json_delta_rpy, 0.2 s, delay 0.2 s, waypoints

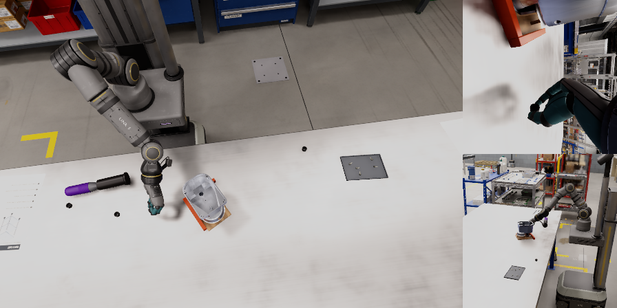R 547 73 29, 22 -53 -82, 92 39 0, 6, tips 13 26 105, 13 53 105, 5 37 60. Base. Camera 808 352 870, -46 2 -89, 11 99 -4

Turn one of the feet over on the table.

{"arm": {"position": {"x": 28.8, "y": 14.4, "z": 18.6}, "rotation": {"roll": 18.0, "pitch": 7.3, "yaw": 1.1}, "grip": 0.00, "thumb": {"thumb_x": 0.5, "thumb_y": 2.9, "thumb_z": -0.2}, "index": {"index_x": 0.1, "index_y": -2.6, "index_z": -0.6}, "middle": {"middle_x": -0.1, "middle_y": -0.2, "middle_z": 0.5}}, "base": {"forward": -0.1, "left": -0.3, "turn_left": 0.0}}
